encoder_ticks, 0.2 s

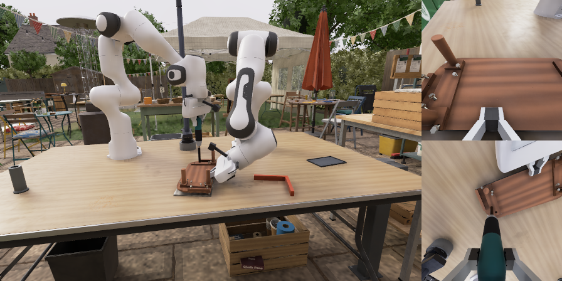R joints 35 -2 21 140 0 42 0, 324 42 214, 1 0 -100, 83 -56 1, 31. L joints 12 36 7 125 80 55 24, 496 70 34, -20 -83 -52, -97 24 0, 0. Camera 1301 -38 380, -96 13 -25, 14 99 -3
2452,2030,2290,3636,2053,2524,2052,31,2185,2453,2133,3466,2963,2676,2323,0

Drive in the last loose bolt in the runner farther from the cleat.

2452,2033,2291,3640,2051,2515,2054,22,2187,2461,2133,3465,2964,2671,2321,0
